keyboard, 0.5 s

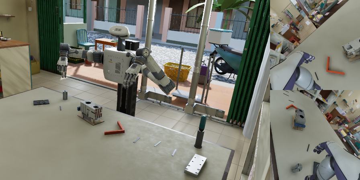R -516 562 1809, 0 100 0, 15 0 -99, 77, tips 15 0 124, 23 90 125, 6 94 125, -10 40 66, -21 39 60. L 6 478 1438, 0 100 0, 55 0 84, 96, tips 15 12 123, 21 -106 124, 4 -106 125, -13 -107 122, -28 -104 102. Base. Camera 778, 3 34 94, 100 -9 0

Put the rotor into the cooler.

R> d1 f83 w1 x26 thumb 0 11 0 index 0 -10 0 middle 0 -9 0 little 0 0 -1 L> d9 f58 w15 e13
